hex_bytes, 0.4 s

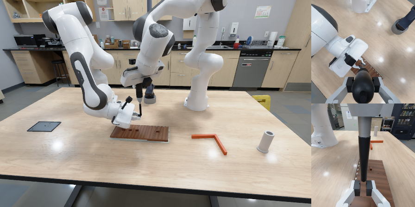R -98 431 673, 97 23 0, 0 0 -100, 10. L -83 245 670, -34 85 41, 77 0 64, 33. Camera 532, -1 46 89, 100 1 0

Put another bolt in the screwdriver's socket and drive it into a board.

7AB80A70A800800800DF6800800800800800800FB7
